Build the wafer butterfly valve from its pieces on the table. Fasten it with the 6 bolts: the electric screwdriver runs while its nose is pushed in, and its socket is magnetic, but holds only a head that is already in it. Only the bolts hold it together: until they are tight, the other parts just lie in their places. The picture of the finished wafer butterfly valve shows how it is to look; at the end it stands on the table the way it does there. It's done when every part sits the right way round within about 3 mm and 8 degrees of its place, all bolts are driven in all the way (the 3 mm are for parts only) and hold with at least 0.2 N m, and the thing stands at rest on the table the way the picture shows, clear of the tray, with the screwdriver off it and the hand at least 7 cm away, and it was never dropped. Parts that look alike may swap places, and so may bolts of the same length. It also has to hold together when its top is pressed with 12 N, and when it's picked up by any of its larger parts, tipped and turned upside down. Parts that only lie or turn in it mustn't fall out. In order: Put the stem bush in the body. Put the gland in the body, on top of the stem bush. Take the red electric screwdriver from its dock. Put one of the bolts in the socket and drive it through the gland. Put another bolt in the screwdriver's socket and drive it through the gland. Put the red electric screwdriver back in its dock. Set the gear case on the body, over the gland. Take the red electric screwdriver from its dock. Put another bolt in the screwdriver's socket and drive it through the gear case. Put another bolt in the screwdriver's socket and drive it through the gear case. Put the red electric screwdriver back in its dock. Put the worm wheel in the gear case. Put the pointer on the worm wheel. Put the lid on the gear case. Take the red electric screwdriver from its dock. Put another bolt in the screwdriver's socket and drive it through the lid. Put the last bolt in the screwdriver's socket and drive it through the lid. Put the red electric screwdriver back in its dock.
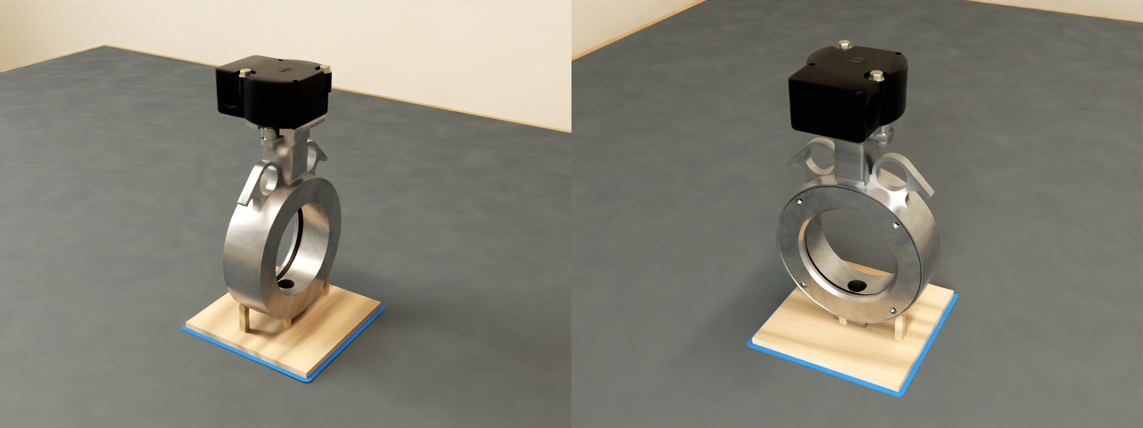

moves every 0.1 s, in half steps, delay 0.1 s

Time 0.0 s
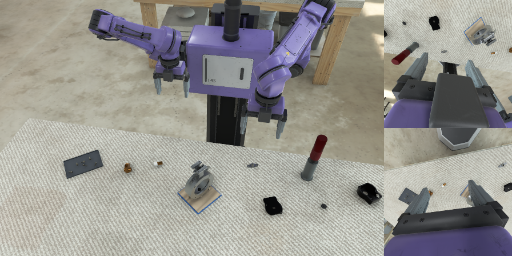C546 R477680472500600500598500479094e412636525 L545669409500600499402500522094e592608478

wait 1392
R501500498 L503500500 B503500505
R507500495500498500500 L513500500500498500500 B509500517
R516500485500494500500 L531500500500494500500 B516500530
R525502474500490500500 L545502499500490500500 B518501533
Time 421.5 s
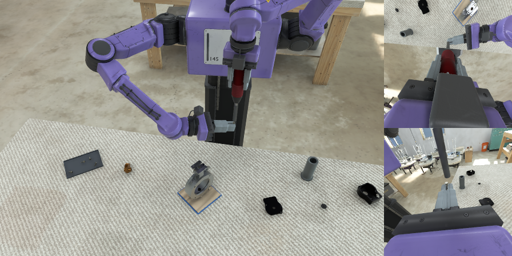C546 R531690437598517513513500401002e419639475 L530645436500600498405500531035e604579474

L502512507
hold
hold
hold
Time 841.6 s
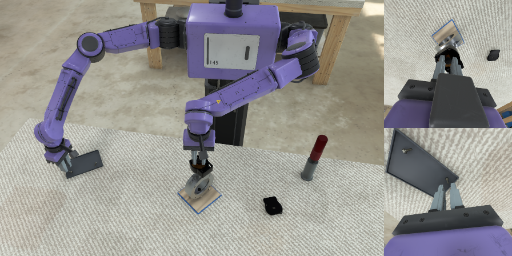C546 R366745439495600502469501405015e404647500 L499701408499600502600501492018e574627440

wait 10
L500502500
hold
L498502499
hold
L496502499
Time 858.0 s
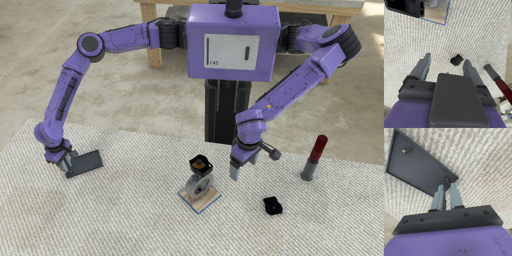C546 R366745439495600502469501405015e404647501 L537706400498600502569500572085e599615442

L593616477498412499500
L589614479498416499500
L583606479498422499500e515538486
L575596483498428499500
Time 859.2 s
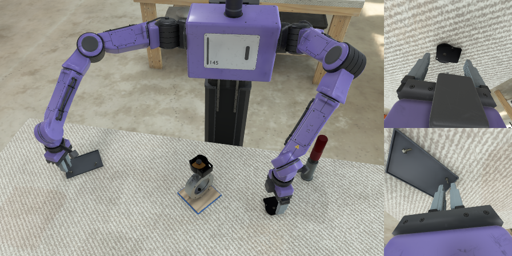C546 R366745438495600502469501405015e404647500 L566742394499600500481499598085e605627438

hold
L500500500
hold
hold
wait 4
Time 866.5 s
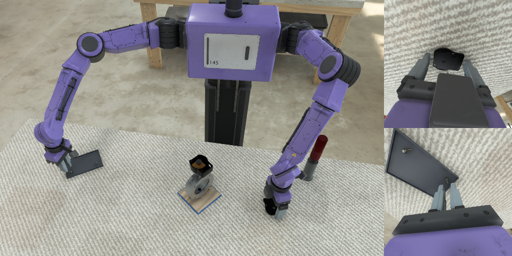C546 R366745438495600502469501405015e404647500 L566751394499600500480499598085e603633436

L500500500500500500460
L500500500500500500460
L500500500500500500490
L500500500500500500490
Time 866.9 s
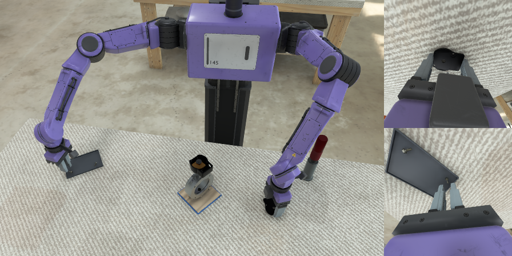C546 R366745438495600502469501405015e404647500 L566751394499600500480499598068e603634436

L500500500500500500490
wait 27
L500498500
L500490503
L500480503
L499464502
L496446502500506500500
L485428503500518500500e518458513
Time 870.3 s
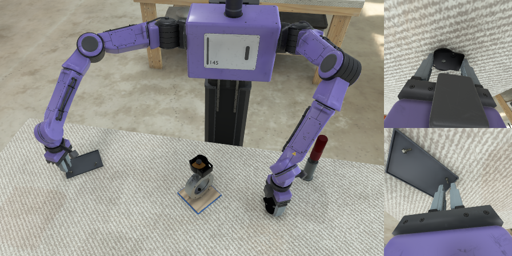C546 R366745438495600502469501405015e404647500 L566749394499600500480499598068e603632436

L472418508500534500500
L455412509500554500500
L440410512500574500500
L429410513500590500500
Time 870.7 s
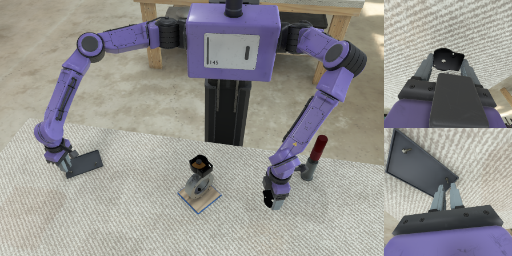C546 R366745438495600502469501405015e404646500 L563738395499600500493500600068e605625438

L423412513500600500500
L422412515500604500500e498486506
L422412515500606500500
L420410516500608500500
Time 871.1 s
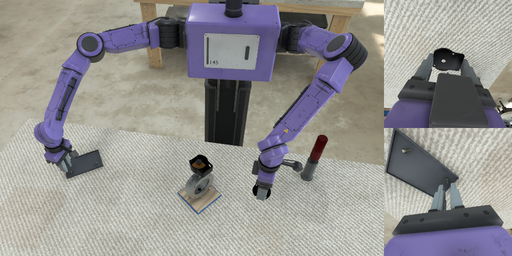C546 R366745438495600502469501405015e404647500 L552725397499600500540500592068e604621440

L419410518500608500500
L416410518500608500500
L413412518500608500500
L415412517500608500500e470500498
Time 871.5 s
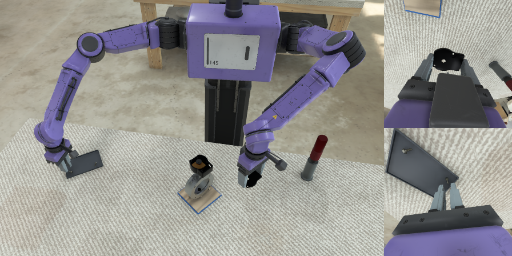C546 R366745439495600502469501405015e404647500 L540711399500600501582500557068e602619440

L415416517502608501500
L415422517500606500500
L416432518500602500500
L416446518500596500500
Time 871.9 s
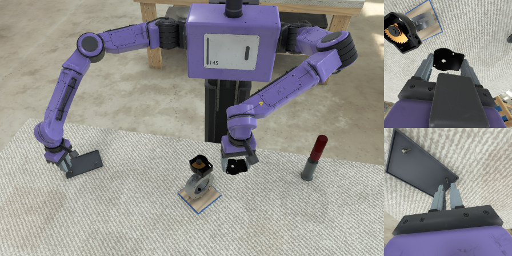C546 R366745438495600502469501405015e404647500 L526697401500600501600500498068e595619440

L418462516500588500500
L422476515500578500500
L427488514499570502500
L433496514499562502500e451530495
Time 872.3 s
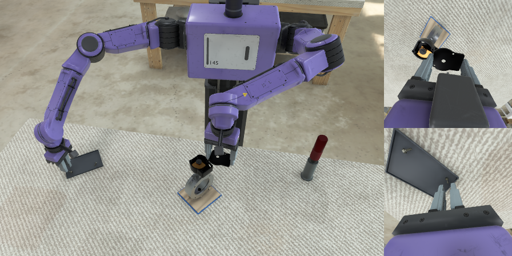C546 R366745439495600502469501405015e404647500 L515692403501600501591500459068e589621439

L440500515499554502500
L447500513500548500500
L455500509500540500500
L465500507500530500500
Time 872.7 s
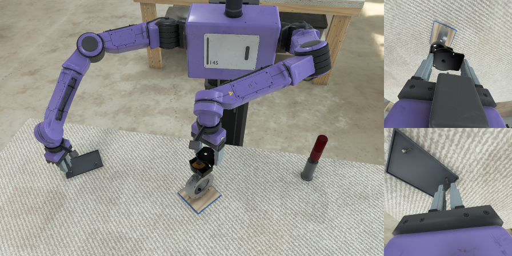C546 R366745438495600502469501405015e404647500 L505691405501600500575500433068e582625439

L475498505500522500500
hold
hold
hold
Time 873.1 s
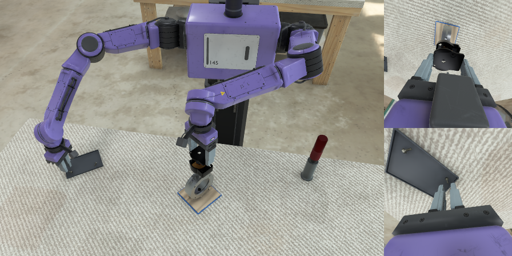C546 R366745438495600502469501405015e404647500 L501691406501600500565500424068e577627439

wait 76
L500502500
L500506500
L500512500
L500518500
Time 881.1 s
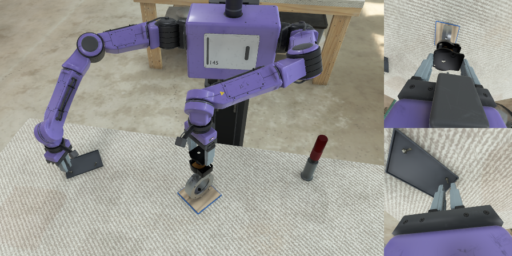C546 R366745438495600502469501405015e404647500 L500691406501600500564500423068e577627439

L502524501
L502526501
L502528501
L503526500
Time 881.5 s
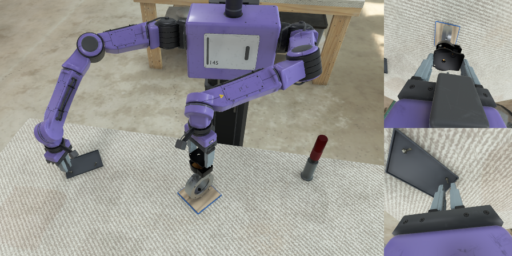C546 R366745438495600502469501405015e404647500 L500694406501600500564500423068e577628439

L502524501
L500520500
L500514500
L500510500
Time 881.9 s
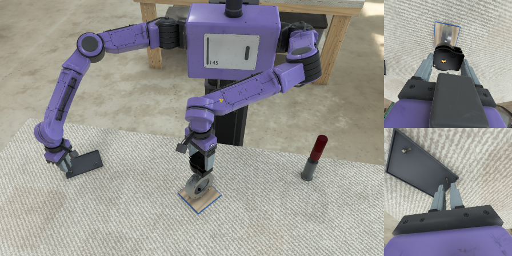C546 R366745438495600502469501405015e404647500 L501698406501600500564500423068e577630438

hold
L500502500
hold
hold
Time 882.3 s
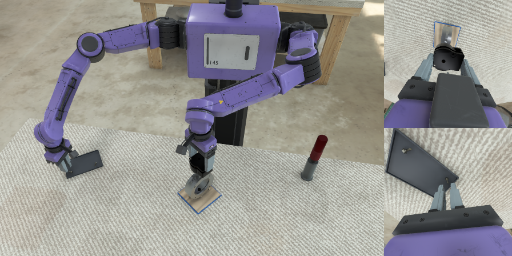C546 R366745438495600502469501405015e404647500 L500700406501600500564500423068e577630438

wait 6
L500500500
L500502500
L499504502
L500506503
hold
L502506501
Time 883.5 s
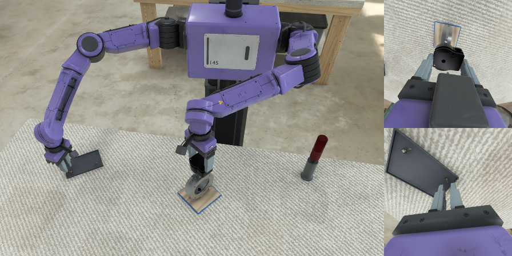C546 R366745438495600502469501405015e404647500 L500700406501600500564500423068e577631438

hold
L500506500
hold
L500506500
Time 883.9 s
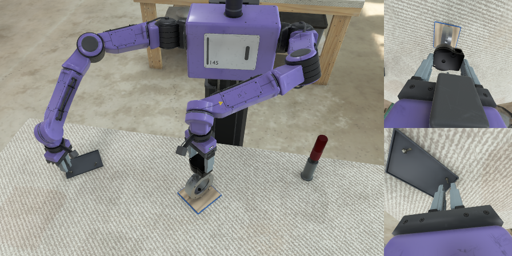C546 R366745438495600502469501405015e404647500 L500701406501600500564500423068e577631438

hold
L503506500
hold
L500506500
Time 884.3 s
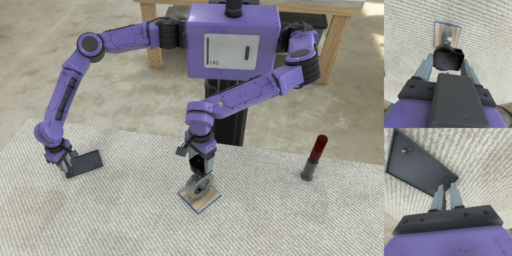C546 R366745438495600502469501405015e404647500 L500702406501600500564500423068e576631438

hold
hold
hold
hold
L500500500500500500500
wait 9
L500500500500500500516
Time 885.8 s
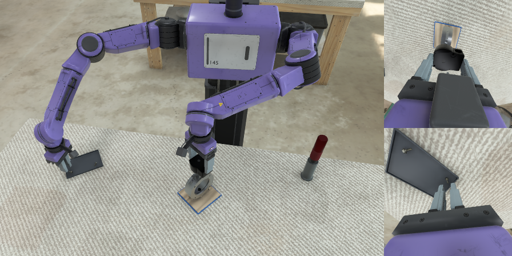C546 R366745439495600502469501405015e404647500 L500702406500600501564500423068e577632438

hold
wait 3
L503498500
L503496500
L503490500
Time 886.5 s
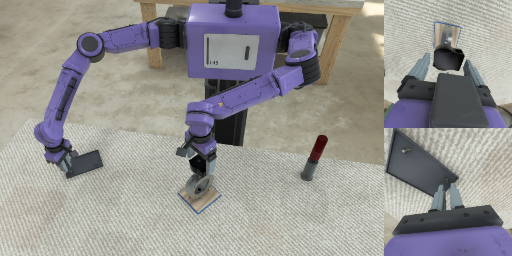C546 R366745439495600502469501405015e404647500 L500702406500600501564500423084e577632438

L500484500
L500472500
L500462500
L500452500
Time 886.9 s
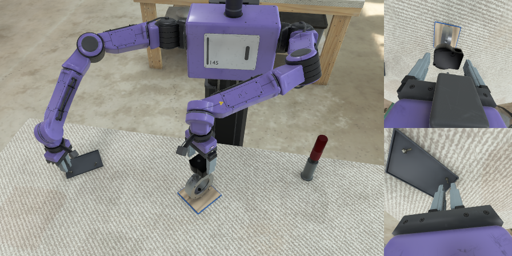C546 R366745438495600502469501405015e404647500 L500700406500600501564500423084e577631438

L500448497
L501452498
L501462498
L502474501
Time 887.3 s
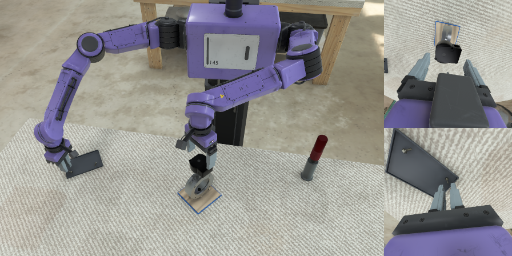C546 R366745439495600502469501405015e404647500 L500693406500600500564500423084e577627439

hold
L500494500
hold
hold
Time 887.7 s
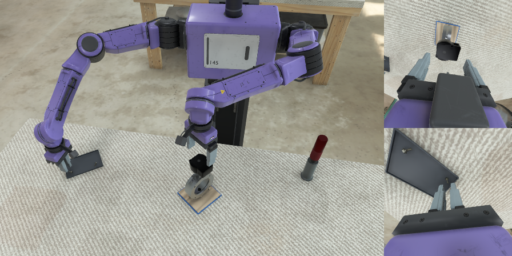C546 R366745438495600502469501405015e404647500 L500690406500600501564500423084e577625440

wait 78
L502500501
L509500502500492500500
L520500504500482500500
L542500509500460500500
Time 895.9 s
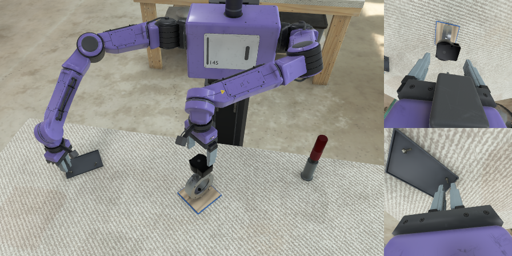C546 R366745438495600502469501405015e404647500 L501690406501600501565500424084e577625440

L562500514499440502500e564466499
L586502516500418500500
L603504517500402500500
L615504519500392500500
